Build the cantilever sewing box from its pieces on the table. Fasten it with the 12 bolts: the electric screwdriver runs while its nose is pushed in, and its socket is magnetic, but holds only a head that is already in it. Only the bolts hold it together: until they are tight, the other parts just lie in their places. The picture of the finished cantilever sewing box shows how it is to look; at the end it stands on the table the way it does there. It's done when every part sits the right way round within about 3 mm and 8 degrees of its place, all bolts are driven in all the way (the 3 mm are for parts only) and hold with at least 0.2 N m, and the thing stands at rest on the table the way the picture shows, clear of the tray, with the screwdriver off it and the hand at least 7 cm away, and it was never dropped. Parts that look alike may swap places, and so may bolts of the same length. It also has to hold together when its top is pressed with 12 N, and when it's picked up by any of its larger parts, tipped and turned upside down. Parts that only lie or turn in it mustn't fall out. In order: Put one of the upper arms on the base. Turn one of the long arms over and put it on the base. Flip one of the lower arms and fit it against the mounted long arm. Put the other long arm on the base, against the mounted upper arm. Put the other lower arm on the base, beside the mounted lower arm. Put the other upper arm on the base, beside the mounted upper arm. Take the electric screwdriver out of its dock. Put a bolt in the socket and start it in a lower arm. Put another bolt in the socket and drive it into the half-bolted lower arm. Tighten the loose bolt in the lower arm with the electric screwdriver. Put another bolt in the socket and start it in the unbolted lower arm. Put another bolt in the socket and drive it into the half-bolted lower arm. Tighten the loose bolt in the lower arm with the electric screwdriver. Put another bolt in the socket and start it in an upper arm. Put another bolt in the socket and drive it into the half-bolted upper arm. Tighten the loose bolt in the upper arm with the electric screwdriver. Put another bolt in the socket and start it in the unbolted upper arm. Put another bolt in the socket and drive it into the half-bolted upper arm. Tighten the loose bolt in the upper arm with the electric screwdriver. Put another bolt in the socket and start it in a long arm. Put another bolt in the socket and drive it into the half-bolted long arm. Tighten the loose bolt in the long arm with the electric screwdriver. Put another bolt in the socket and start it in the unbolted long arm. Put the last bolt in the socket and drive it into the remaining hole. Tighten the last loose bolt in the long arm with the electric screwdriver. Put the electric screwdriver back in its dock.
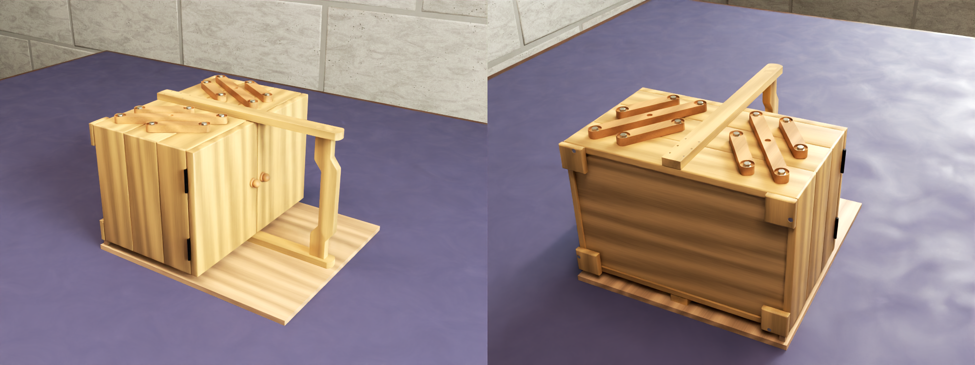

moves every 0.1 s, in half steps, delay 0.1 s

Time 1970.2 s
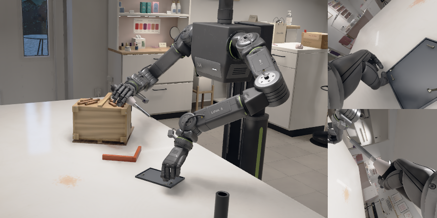C515 R459601641452554431531437429000t513539602i517547604m505528597r489539603l477539591e477599762 L509653577500600500558500582003t514472590i515449592m506464562r491466556l482467550e589572586

R458418543507476540500m500499499
R448434552509474541500
R435452562509476541500
R424466571509476541500
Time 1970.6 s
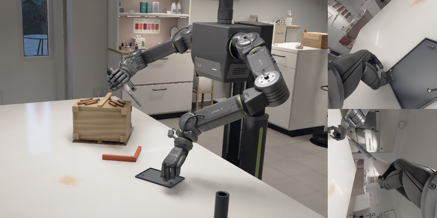C515 R451590648450545426555451432000t513539602i517547604m505528597r489539603l476540591e465577770 L509653577500600500558500582003t514472590i515449592m506464562r491466556l482467550e589572586

R419476577507476540500
R416480580507476540500
R416482580509476541500
R417482581509478541500
